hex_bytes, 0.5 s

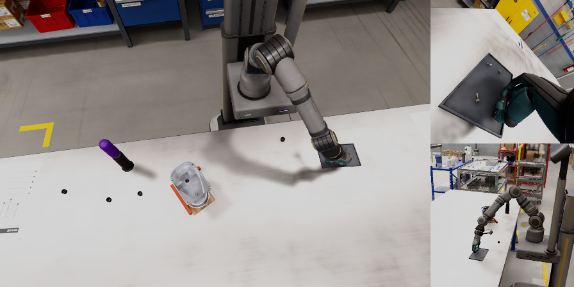R 426 869 353, -1 100 0, 99 1 -13, 5, tips 15 27 91, 15 52 92, 5 36 62. Base. Camera 870, -4 89 46, 100 4 0

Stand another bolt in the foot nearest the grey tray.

8087FD805800800800FFF81286B7E680E7B27D48017FE7CC800800800
